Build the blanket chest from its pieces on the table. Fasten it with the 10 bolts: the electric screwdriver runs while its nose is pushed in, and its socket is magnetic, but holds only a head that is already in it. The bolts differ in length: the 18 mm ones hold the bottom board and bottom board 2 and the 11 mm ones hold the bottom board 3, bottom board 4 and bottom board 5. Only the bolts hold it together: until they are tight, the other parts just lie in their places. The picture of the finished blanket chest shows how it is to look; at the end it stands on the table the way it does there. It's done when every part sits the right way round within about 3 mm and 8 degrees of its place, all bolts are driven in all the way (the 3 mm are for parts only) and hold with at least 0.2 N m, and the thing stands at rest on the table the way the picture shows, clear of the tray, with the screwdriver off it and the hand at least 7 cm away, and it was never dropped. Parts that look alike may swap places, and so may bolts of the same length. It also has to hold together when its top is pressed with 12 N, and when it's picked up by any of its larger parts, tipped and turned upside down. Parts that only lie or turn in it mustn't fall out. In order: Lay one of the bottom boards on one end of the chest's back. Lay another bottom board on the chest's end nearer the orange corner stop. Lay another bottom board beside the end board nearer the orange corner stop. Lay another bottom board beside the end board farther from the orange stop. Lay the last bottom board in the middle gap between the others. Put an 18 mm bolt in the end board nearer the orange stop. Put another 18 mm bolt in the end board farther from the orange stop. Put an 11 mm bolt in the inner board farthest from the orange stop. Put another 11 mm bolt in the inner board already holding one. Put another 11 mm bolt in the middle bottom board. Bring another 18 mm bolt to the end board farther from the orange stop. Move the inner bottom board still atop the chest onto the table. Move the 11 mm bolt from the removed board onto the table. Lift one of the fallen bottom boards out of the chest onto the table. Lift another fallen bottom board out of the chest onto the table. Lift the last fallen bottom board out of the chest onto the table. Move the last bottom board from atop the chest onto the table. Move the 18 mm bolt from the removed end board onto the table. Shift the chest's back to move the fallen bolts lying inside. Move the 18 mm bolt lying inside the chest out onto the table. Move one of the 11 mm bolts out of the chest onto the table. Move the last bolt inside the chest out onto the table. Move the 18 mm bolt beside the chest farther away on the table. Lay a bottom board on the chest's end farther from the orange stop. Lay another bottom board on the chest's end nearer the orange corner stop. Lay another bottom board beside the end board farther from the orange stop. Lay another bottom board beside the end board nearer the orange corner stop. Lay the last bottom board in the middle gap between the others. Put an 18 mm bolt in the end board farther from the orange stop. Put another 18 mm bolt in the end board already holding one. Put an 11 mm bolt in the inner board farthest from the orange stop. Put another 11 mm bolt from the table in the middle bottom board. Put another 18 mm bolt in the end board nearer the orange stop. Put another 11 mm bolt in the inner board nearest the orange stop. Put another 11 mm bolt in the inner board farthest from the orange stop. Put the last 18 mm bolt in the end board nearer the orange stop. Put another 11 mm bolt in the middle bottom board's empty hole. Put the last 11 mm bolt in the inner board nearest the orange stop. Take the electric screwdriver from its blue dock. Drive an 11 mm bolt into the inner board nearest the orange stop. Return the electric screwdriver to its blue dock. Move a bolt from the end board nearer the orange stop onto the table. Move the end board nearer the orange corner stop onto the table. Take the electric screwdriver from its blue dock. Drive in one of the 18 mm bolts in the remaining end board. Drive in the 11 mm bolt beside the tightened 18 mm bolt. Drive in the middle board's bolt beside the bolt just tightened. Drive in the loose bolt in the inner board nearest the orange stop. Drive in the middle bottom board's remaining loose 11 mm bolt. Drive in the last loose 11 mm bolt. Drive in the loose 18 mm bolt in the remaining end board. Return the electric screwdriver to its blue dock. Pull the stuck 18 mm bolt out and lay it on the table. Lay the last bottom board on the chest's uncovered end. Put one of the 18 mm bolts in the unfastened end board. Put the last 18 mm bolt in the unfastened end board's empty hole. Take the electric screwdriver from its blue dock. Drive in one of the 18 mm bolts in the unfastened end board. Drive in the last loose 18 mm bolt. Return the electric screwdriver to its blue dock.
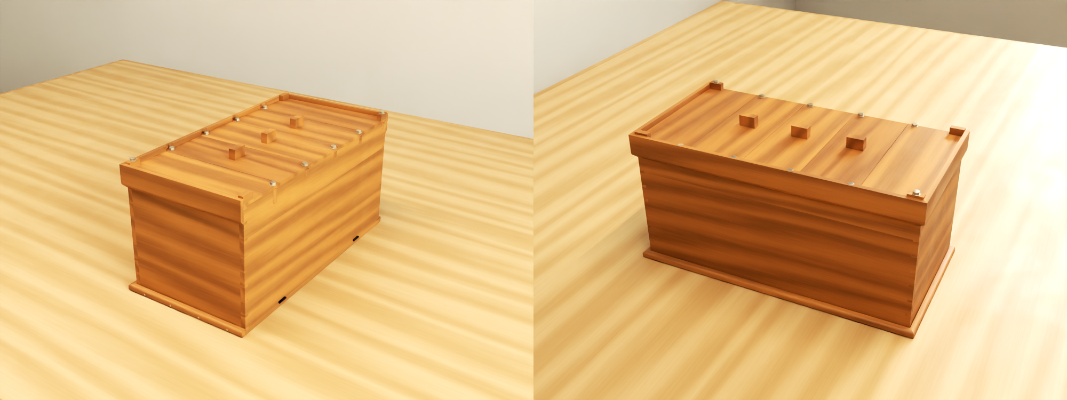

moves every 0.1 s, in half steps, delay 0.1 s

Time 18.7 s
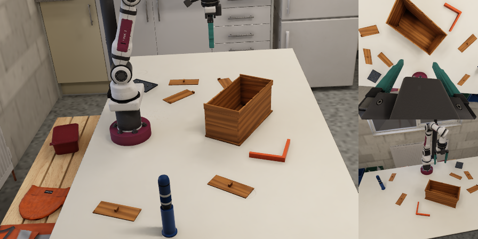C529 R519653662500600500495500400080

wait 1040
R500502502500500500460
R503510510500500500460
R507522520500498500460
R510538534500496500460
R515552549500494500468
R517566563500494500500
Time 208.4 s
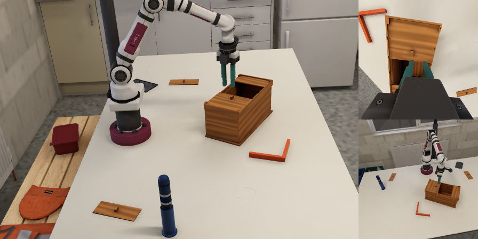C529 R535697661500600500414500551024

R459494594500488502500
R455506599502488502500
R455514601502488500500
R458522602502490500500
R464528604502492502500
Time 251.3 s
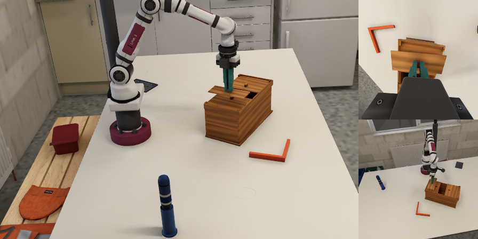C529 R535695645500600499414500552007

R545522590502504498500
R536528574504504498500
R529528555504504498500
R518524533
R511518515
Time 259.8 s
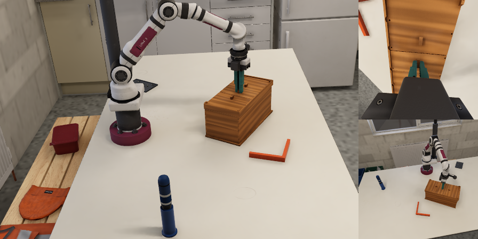C529 R546707665500600500416500555014

hold
hold
R500500500
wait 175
R500496500
R500490500
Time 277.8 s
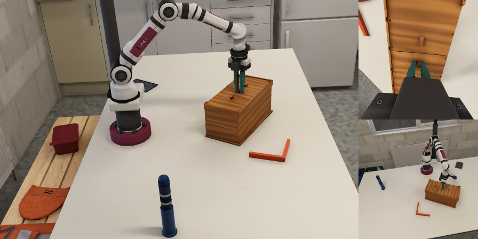C529 R547707665500600500416500555013

R500482502
R500474504500498500509
R491470513504492500500
R477470523510484497500
R460474542516474497500
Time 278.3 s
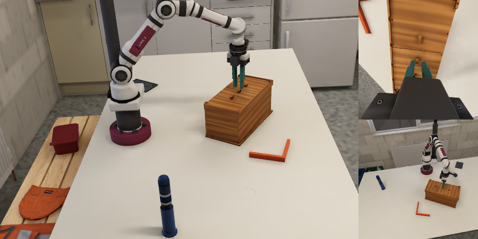C529 R545702666500600502414499552022

R447480559520464499500
R436490572524460499500
R428498580526458501500
R424502580524460501500
R420504578522462503500
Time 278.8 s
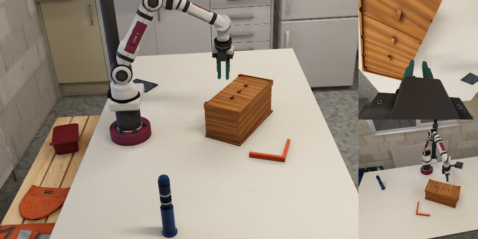C529 R530698683499598521402495521022

R418506577522466503500
R416504579522468505500
R416506581520468505500
R416510581518468505500
R418516577518470507500
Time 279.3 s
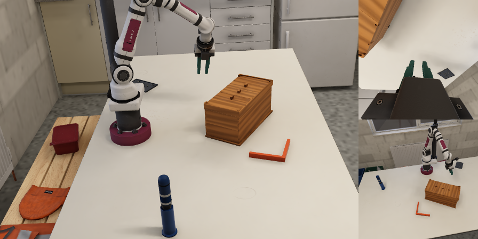C529 R508700703489593535401492490022

R420518574520472507500
R420520572520472507500
R418522575518470507500
R418524575516470507500
R418526573518472507500
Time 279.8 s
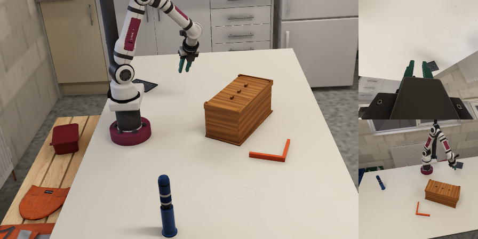C529 R487705723475586544407491463022

R418528571519472509500
R420528570519472509500
R420532572517472509500
R420536572517472511500
R420536572519472511500
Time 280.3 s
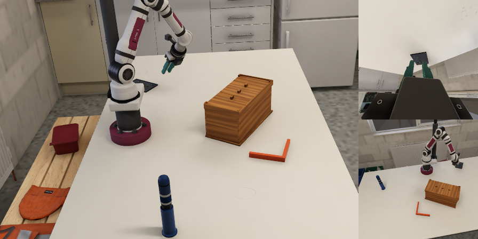C529 R466713741457578547420492440022

R424536570519472511500
R426538568519470513500
R427544566519470515500
R429550564519470515500
R431554560517468515500
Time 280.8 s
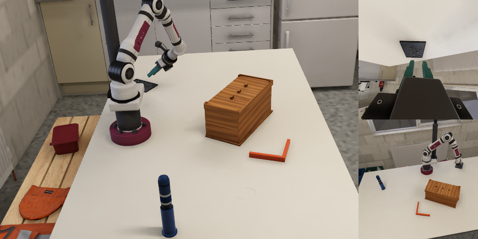C529 R446723759437565543440495420022

R439554549517468515500
R448554541515472515500
R462546530513478513500
R475534521509484510500
R487520511506492504500
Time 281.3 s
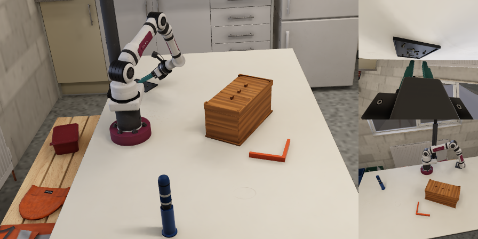C529 R433736769420551531463499407022

R494508504
hold
hold
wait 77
R500500500500500500489
R500502500
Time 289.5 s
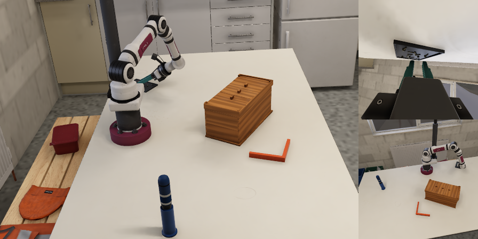C529 R432737770419550531465501406022

R498502502
R494506502
R492510502500498500500
R492514502
R494514502
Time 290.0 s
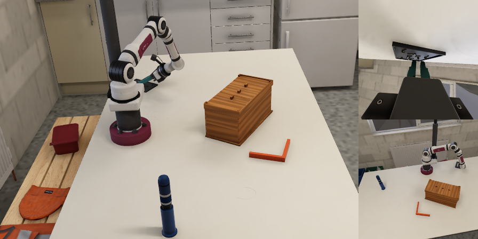C529 R431739771419550530466501406011

R496512502
R496510502
R496508502
hold
R500504500
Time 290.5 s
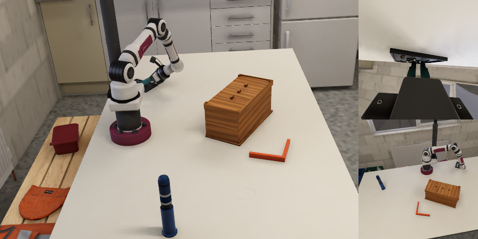C529 R430742771419550530466501406011

R500504500500500500489
hold
hold
hold
hold
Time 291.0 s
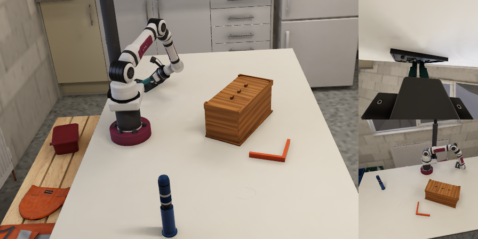C529 R430742771418549530466501406006

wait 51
R500502498
R502498498
R504490496500502496500
R518476493504506492500
R533466486505510486500
R551458473507516478500
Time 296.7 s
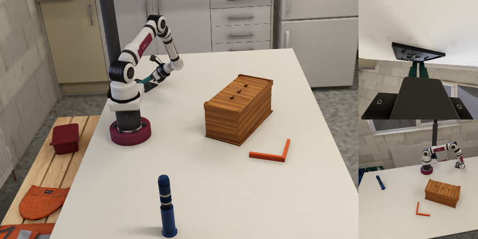C529 R432738770422553534462504407006

R566452462508520470500
R578450454506522466500
R583448447504522468500
R585454443500520470500
R585460441498516472500
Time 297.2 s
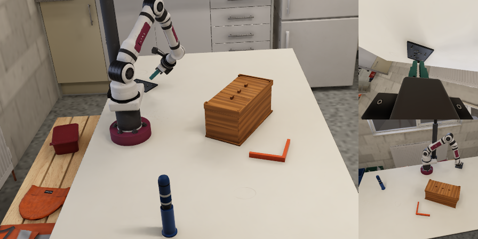C529 R451726759446568551449521417006

R583462437496516472500
R583460435494516472500
R582462433493514474500
R581466434493514476500
R578468430491514478500
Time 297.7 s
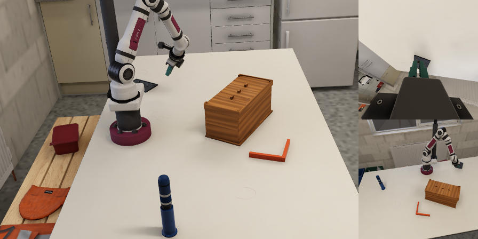C529 R472716742471579554444532424006

R578466428489514479500
R578468424489512479500
R578468420489512479500
R578468420487512481500
R576470420485512481500
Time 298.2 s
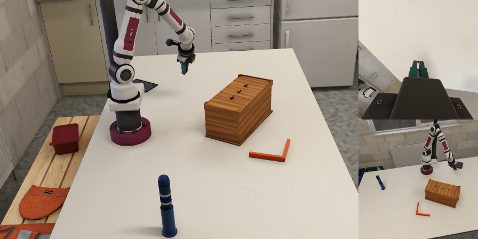C529 R492707723493586550441537428006

R570472420483512483500
R566474418483512483500
R566476416481512483500
R569476412481514485500
R571476408479514487500
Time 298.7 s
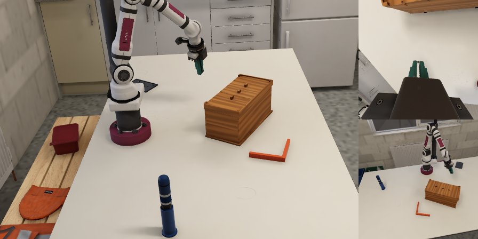C529 R510700702510592538439536429006

R571476404479512485500
R567478402477512485500
R563482400475514487500
R561488399473514489500
R558490397473514491500
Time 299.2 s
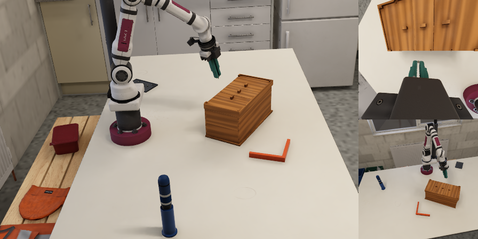C529 R527695677523595520435531430006

R556494397472516494500
R554498397468516494500
R550504393464518496500
R546510391462518498500
R539518404464518502500
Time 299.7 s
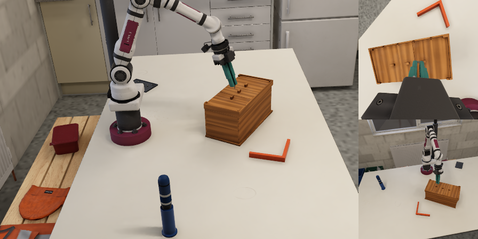C529 R540695650528596492427516434006

R530526422468516504500
R521530447476512501500
R514530467484508501500
R507524486
R502518496
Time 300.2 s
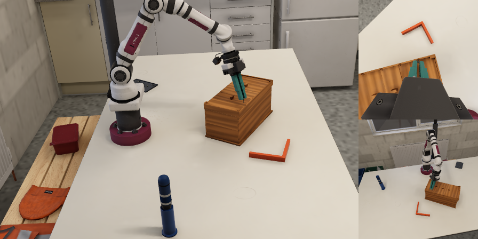C529 R546702635523592469420500440006

hold
hold
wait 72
R500502500
hold
R500504500
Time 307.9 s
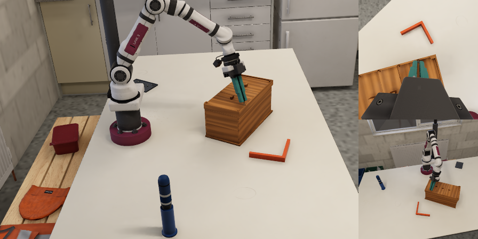C529 R546704635523592469420500440006

R500506500
R500506498
R500506498
R500506498
R500506498
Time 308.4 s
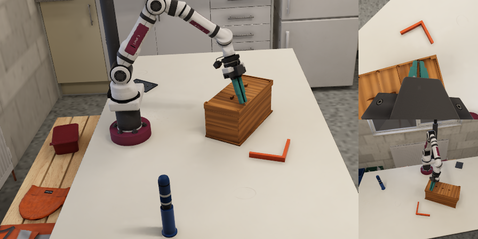C529 R546705635523592469420500440006

hold
hold
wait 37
R500502500498500500508
R500504500
R500506500
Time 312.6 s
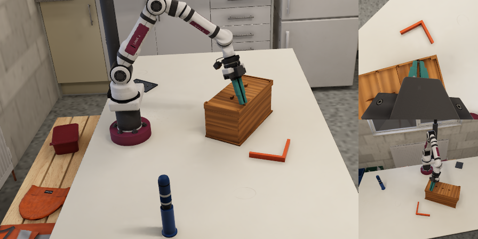C529 R546706635523592469420500440006

R500506500
R498506500500500500514
R498504500500500500506
R500502500
hold
